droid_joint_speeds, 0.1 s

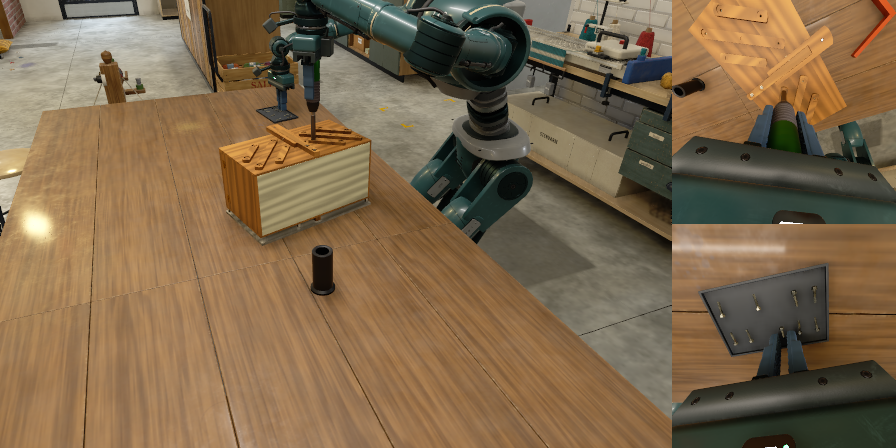R joints 71 59 -85 69 -95 76 -19, 510 -451 783, 0 0 -100, 48 -88 0, 11. L joints 108 51 -88 102 -76 103 33, 442 240 1048, 1 1 -100, -33 -94 -1, 31. Torso joints 345. Base. Camera 506 1301 1373, -9 -84 -53, -99 11 0

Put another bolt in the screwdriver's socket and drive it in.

[-0.04, -0.04, -0.01, -0.05, 0.00, -0.05, -0.01, 0.90, 0.00, 0.00, 0.00, 0.00, 0.00, 0.00, 0.00, 0.99, 0.000, 0.000, 0.000, 0.00]
